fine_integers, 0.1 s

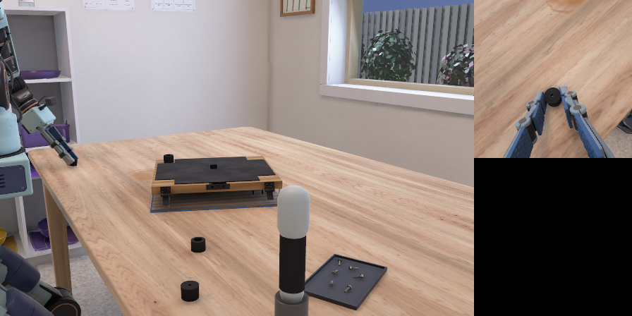R 262 383 34, 50 -29 -82, -50 -87 0, 27. Base. Camera 5 -1142 375, 48 84 -24, 87 -50 -1
26236,38273,3388,27594,-7366,8751,2677,0,0,0

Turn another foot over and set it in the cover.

26313,38166,3698,28474,-7592,6655,48,-1,0,0
